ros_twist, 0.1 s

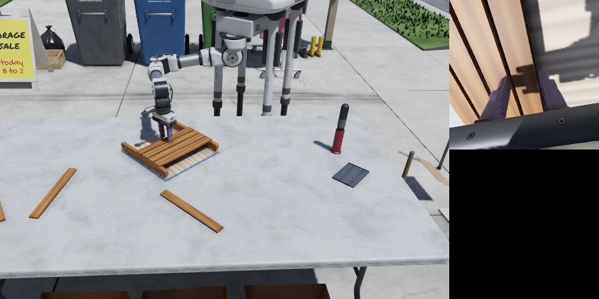R 732 -40 828, 2 6 -100, -22 -97 -6, 42. Base. Camera 1873 933 1727, -72 -43 -54, -52 85 2

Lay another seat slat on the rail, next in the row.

twist: {linear: {x: 0.004, y: -0.002, z: 0.071}, angular: {x: 0.00, y: 0.00, z: 0.00}}
gripper: {position: 0.042}
cmd_vel: {linear: {x: 0.000, y: 0.000}, angular: {z: 0.00}}
